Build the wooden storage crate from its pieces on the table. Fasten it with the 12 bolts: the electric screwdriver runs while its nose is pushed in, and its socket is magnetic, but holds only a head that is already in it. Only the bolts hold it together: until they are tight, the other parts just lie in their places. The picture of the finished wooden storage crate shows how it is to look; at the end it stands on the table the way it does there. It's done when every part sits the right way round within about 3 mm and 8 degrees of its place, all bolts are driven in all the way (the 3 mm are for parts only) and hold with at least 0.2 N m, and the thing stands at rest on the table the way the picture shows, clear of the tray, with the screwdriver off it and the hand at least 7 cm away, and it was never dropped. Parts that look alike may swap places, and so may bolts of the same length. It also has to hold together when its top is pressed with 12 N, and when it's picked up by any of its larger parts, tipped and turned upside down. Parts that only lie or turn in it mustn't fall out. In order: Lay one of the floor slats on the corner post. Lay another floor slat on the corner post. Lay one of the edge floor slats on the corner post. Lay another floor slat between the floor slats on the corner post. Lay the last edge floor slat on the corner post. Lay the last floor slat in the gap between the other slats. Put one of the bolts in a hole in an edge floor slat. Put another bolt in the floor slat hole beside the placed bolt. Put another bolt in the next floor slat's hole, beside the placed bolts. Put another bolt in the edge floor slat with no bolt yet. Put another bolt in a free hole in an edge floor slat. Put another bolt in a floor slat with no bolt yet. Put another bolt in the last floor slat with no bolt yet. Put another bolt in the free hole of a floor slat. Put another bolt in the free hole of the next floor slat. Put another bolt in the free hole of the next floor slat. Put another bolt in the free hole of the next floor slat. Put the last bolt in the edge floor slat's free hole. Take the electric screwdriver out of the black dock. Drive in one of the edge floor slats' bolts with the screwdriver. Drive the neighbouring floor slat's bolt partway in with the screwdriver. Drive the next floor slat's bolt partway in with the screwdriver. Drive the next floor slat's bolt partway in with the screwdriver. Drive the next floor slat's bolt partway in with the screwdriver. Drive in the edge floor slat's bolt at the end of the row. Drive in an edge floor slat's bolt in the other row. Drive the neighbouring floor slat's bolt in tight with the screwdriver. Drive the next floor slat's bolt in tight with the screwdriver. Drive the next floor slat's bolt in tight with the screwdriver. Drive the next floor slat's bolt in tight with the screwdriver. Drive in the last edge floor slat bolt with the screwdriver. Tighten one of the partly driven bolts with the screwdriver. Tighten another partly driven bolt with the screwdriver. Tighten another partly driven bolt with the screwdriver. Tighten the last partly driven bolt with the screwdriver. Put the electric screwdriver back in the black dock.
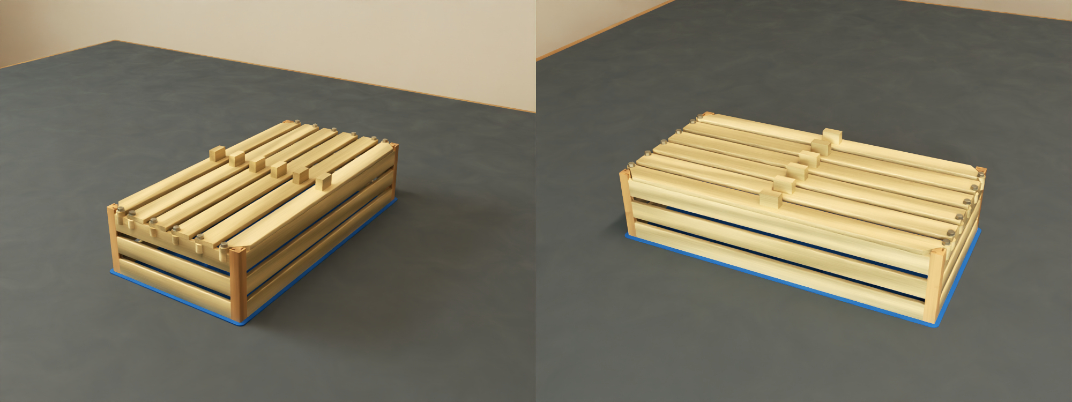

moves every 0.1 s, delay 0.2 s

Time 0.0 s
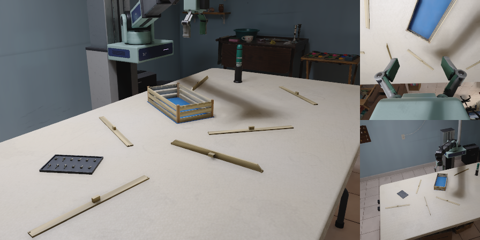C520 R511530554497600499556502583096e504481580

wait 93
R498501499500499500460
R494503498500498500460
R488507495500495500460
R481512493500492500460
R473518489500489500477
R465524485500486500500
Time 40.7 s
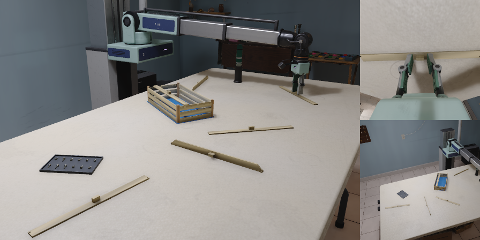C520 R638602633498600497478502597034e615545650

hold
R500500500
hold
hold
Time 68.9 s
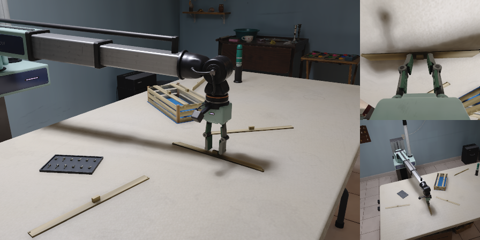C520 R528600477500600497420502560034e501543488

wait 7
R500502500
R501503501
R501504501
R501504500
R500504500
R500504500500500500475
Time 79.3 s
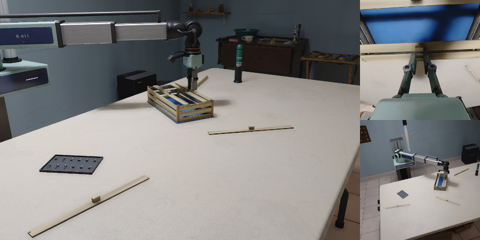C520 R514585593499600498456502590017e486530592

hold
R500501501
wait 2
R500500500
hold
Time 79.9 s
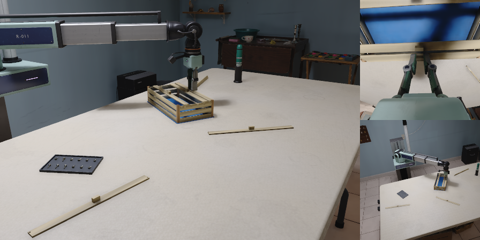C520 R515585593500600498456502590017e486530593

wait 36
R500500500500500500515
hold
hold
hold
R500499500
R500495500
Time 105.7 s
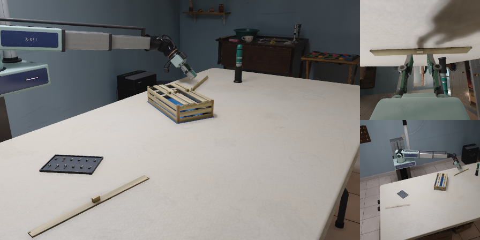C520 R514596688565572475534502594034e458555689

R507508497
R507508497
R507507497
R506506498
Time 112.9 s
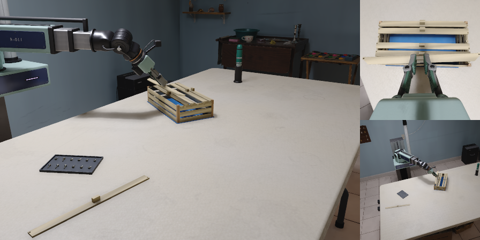C520 R477579583562570535548501412017e419538564

R499508500
R500504500
hold
hold
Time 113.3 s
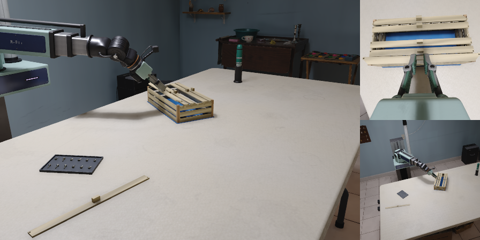C520 R476583583565569533545501411017e418541564

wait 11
R501502500
R501505501
R501506501
R501506501
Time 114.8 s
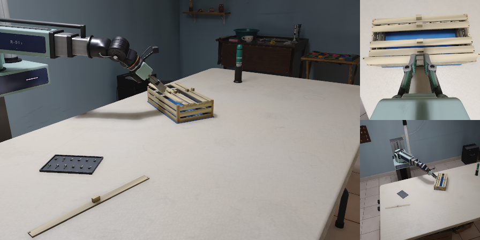C520 R477583583564569533545501411017e418541564

R500505500
hold
R499503499
hold
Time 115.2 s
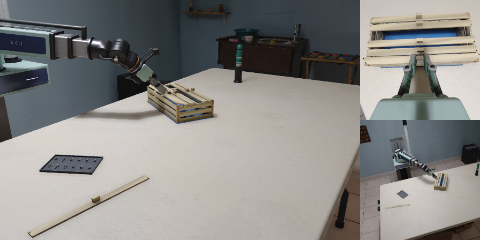C520 R477585583564569534545501411017e418543565

R499501499
R499501500
R499501500
R499501500
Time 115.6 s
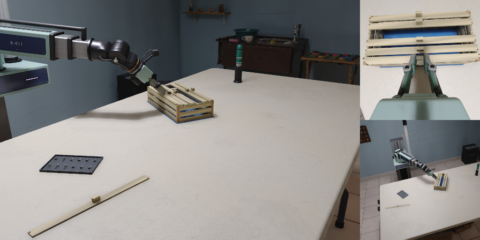C520 R476586583564569533545501411017e418543564

R500501500
R500501499
hold
hold
hold
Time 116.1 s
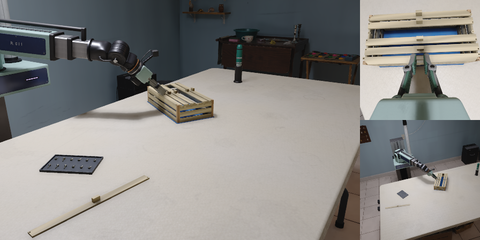C520 R476586583564569533545501411017e418544564

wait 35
R500500500500500500515
hold
hold
hold
hold
R500497500
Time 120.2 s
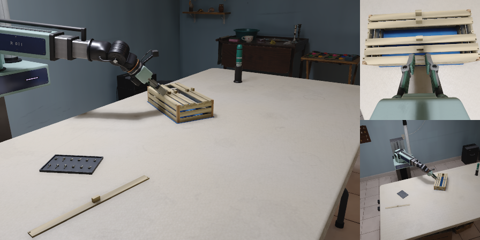C520 R476586583564569533545501411032e418544564

R500492501
R500485497500498500500
R499479491499495501500
R497478478498491503505
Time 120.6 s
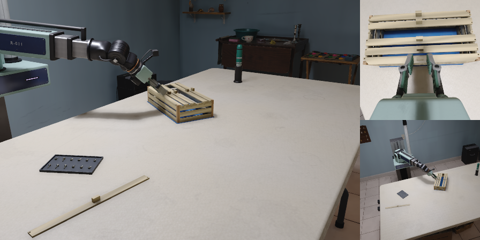C520 R476585583564569534545501411032e418542564

R494481465497487505500
R493488452497483506500
R493493443496481506496
R492497438495479506500
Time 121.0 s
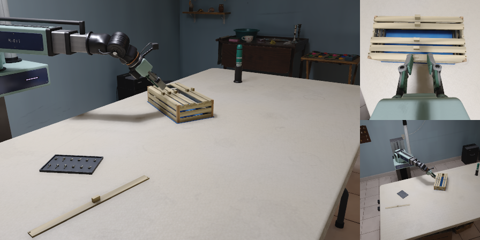C520 R475578574558572538555501416037e421535553

R490498436494479506500
R490500436494478507500
R491501435493478507500
R491503435492478506500
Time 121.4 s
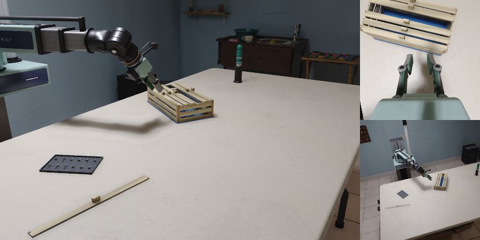C520 R471576553542578546573501432034e428531531

R489503435492478505500
R488503435492478505500
R488503435492478504500
R489502436491478504500
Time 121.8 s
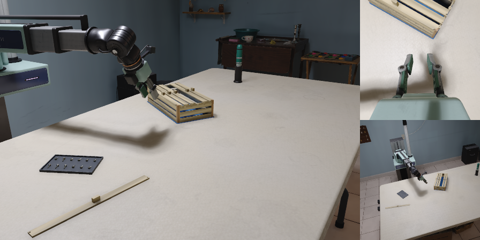C520 R467577529525584548588501453034e435529511

R489502436491478503500
R490502436491478503500
R489504436491478502500
R489505436490478501500
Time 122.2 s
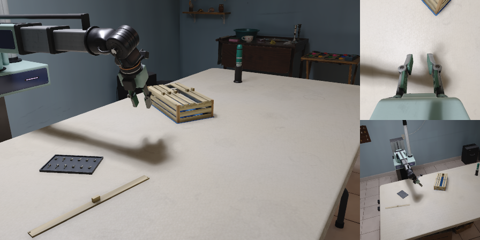C520 R463577506509589544597501477034e440527494

R489504436490478501500
R489503435490478500500
R488503434491478500500
R487503434491479499500
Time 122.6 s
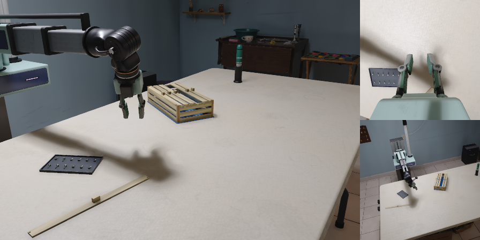C520 R460578483498594535600501503034e443526479

R488503436491479499500
R489503436491478498500
R490503435491478497500
R490504435491478496500
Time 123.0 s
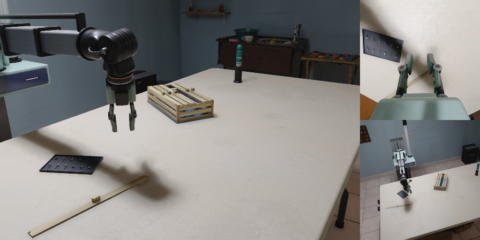C520 R456579460492597524596501528034e442526464

R489506438491479496500
R489507442492480496500
R489506447493482496500
R490507453494484496500
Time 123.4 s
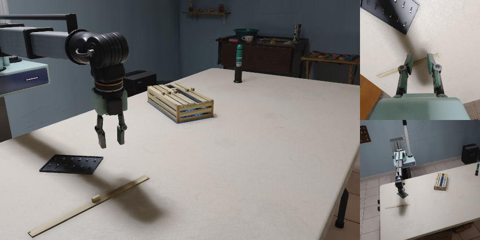C520 R453580438492599511586501551034e439526450

R491508458495486496500
R493510466496488497500
R494511474497490497500
R496511483497492498500
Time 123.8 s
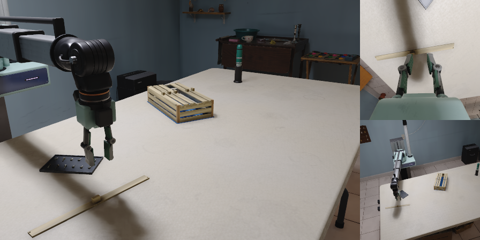C520 R450583421495600504575501566034e435528440

R498511491
R500509496498497499500
hold
hold
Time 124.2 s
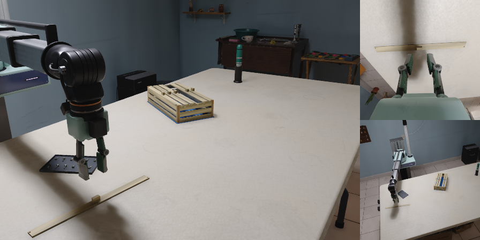C520 R448587416497600500569502573034e433531437

hold
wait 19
R500502500
R500506500
R500511500
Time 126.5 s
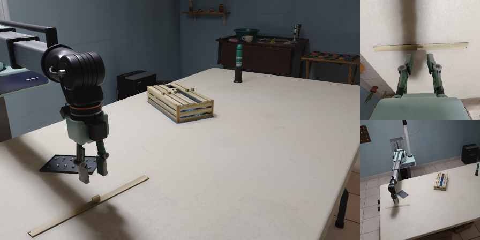C520 R449588415497600500568502573034e433532437

R500516500
R500518500
R500517500
R500514500
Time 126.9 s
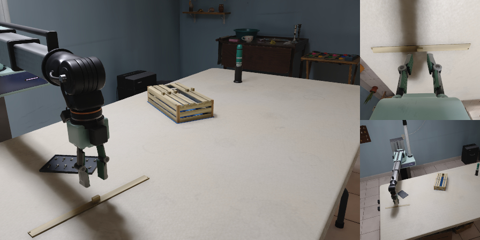C520 R449592415497600500568502573034e433536437

R500512500
R500511500
R500511500
R500511500
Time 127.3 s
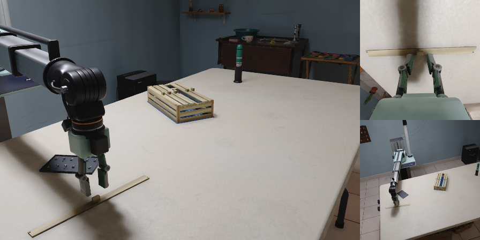C520 R449597415497600500568502573034e433540437

R500510500
R500508500
R500507500
R500505500
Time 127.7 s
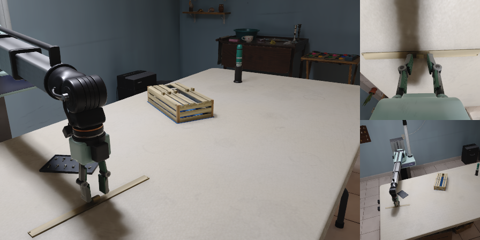C520 R449600415497600500568502573034e433543437

R500504500
hold
R500501500500500500475
hold
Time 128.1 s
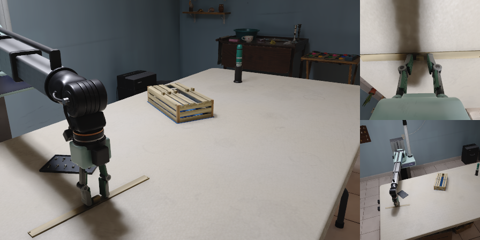C520 R449602415497600500568502573034e433545437

hold
hold
hold
hold
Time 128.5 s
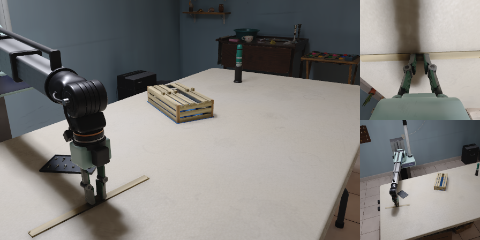C520 R449602415497600500568502573017e433545437

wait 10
R500497500
R500491500
R500483501
R501475503500499500500
R504471513500496500500
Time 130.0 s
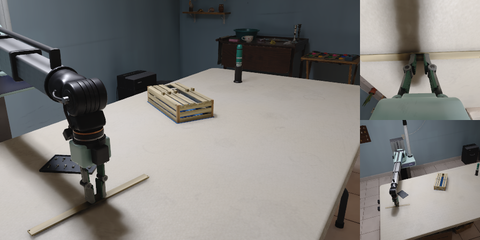C520 R449599415497600500568502573017e433542437

R508471527500493500500
R512475543500490500500
R515479553500489500500
R517483558501488500500
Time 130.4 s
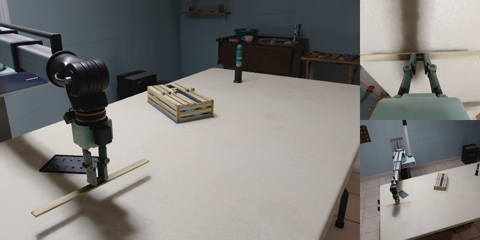C520 R451590423497600499563502578017e435534444

R517486561501488500500
R517489562501488500500
R516490562500488500500
R516491562500488500500
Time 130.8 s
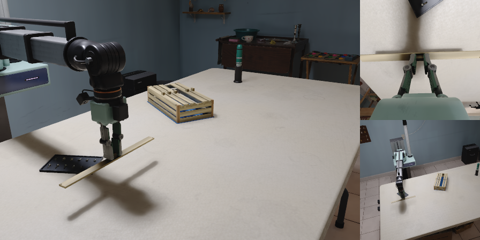C520 R458585443497600499551502586017e439529463

R516493562500488500500
R517494562501488500500
R516494561501488500500
R517494561501488500500
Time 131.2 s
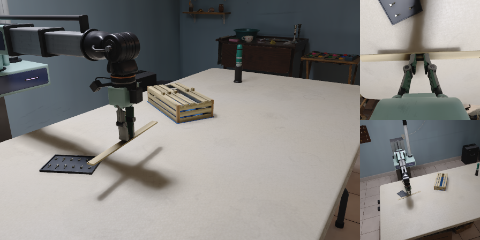C520 R464582464497600498538502592017e443527482

R517494562500488500500
R518494563500488500500
R519494563500488500500
R519494562501488500500
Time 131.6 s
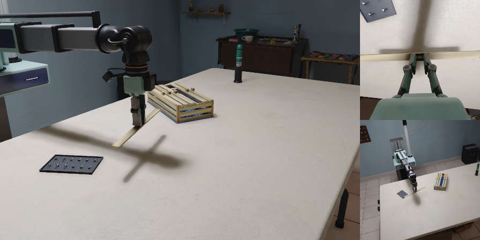C520 R471580486497600498525502597017e448525501

R518493561501488500500
R517493561501487500500
R516493561500487500500
R517494562500488500500
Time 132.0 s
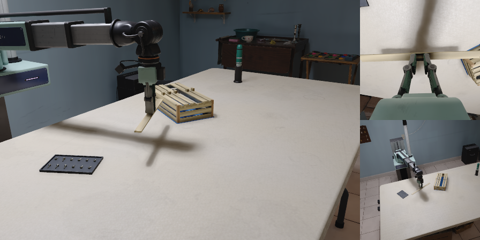C520 R478578507498600498510502599017e453523519

R517494562500488500500
R517493562501488500500
R517493562501488500500
R517494562501488500500
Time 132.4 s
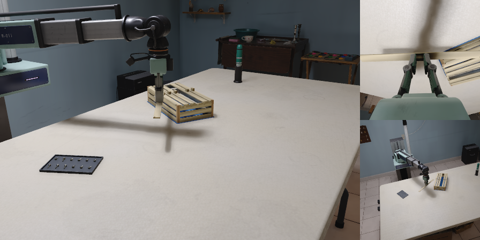C520 R484575528498600497496503600017e459521538

R517494562501488500500
R517494562501488500500
R518495562500488500500
R518496561500488500500
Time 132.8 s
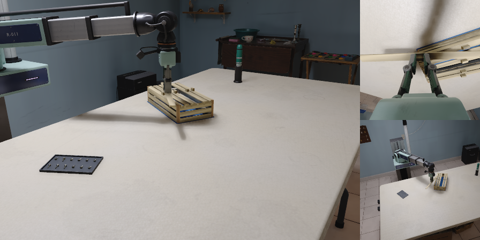C520 R491573550498600498482502598017e464520555

R518498560500488500500
R516501557501489500500
R514504553501490500500
R512507546501491500500
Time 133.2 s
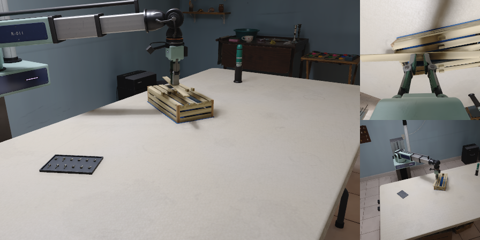C520 R497572571498600497468502595017e470519573

R511511538500492500500
R508515528500493500500
R505519518500495500500
R502518509501497499500
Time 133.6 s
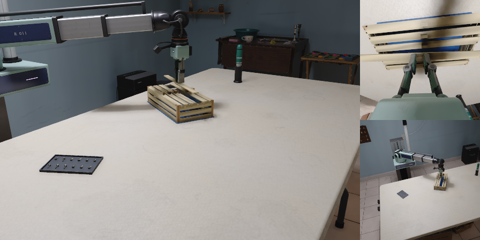C520 R502576585498600497459502591017e474522586

R501515504501498499500
R500510501
hold
hold
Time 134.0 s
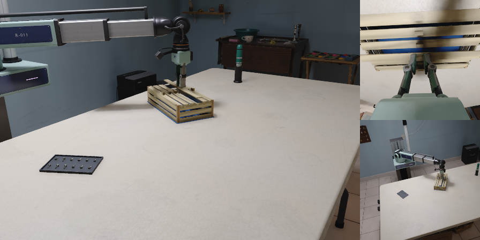C520 R502581587499600498456502590017e475526587

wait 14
R500501500
R500503501500500501500
R500505501
R500506501
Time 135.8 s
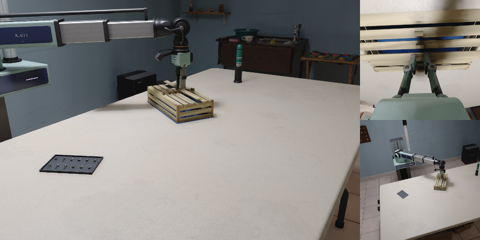C520 R502582587499600498456502590017e475527587

R500506500
R501505500
R501504500
R500503500
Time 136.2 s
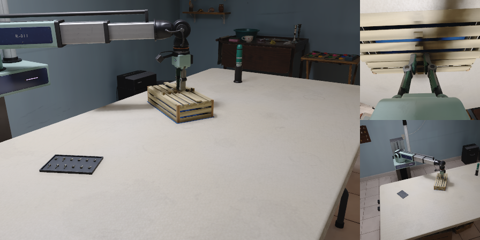C520 R502584588498600498456501590017e475529587

R500503500
hold
R500502500
hold
